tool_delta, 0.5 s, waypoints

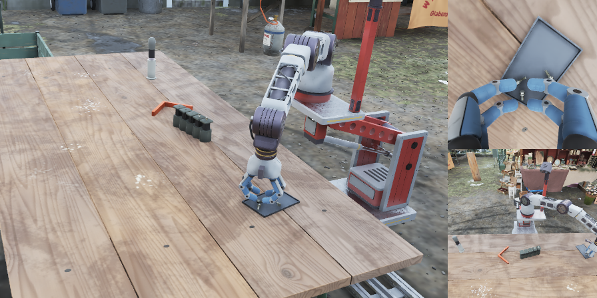R 164 757 1249, 3 99 10, 96 0 -28, 15, tips 18 -16 130, 18 15 130, -18 15 130, -18 -15 130. Base. Camera 1544, 3 44 90, 100 -7 0

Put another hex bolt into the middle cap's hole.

R503499522500506499499i500500500m500500500r500500500
